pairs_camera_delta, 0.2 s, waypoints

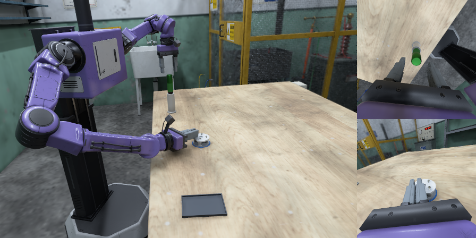R 61 54 961, 79 -18 59, 62 27 -74, 6. L -48 -247 1230, 5 92 38, -92 19 -34, 58. Camera 469, -5 -92 -38

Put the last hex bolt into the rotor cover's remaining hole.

R: position x=+0 y=+1 z=+0 grip=-6 | L: position x=+0 y=+0 z=+0
